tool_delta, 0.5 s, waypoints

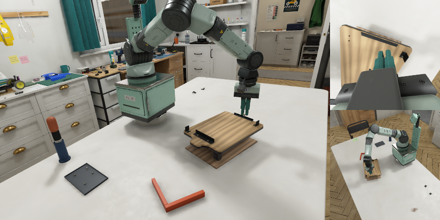R 314 388 783, 0 100 0, 91 0 -41, 6. Camera 517, -3 41 91, 100 8 0

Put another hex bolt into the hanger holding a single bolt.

R494531501500500459494
